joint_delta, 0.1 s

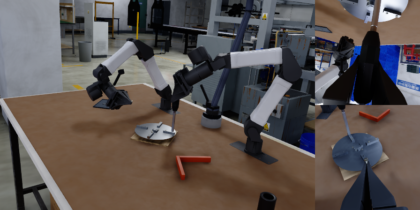R joints -4 32 95 77 27 52, 386 -153 127, -13 90 -42, 96 22 16, 1. L joints 50 -22 123 24 91 0, 285 36 181, 53 -61 -59, 76 65 1, 29. Camera 1032 922 531, -57 -76 -31, -81 58 6

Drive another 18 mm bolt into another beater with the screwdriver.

R500500500500500500499 L500500500500500500489
